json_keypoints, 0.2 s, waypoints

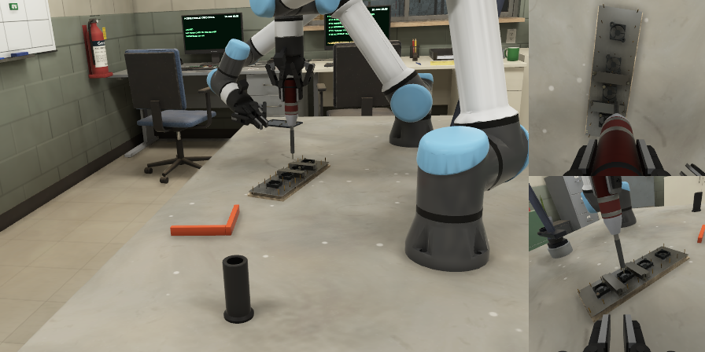R 534 -198 122, -64 66 -38, 76 62 -20, 12. L 414 -49 235, 0 -1 -100, 98 -18 1, 36. Camera 209 1367 463, 19 -93 -31, -98 -18 -5
{"right": {"points": [611.7, -277.8, 167.7, 522.3, -208.2, 124.9, 546.5, -188.3, 118.6]}, "left": {"points": [413.5, -47.8, 354.9, 441.7, -53.5, 235.1, 386.4, -43.6, 234.8]}}

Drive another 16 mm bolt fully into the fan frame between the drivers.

{"right": {"points": [613.4, -324.6, 185.4, 528.7, -259.0, 128.8, 554.1, -241.4, 120.4]}, "left": {"points": [410.6, -48.6, 346.4, 433.8, -53.5, 226.4, 387.8, -45.3, 226.3]}}
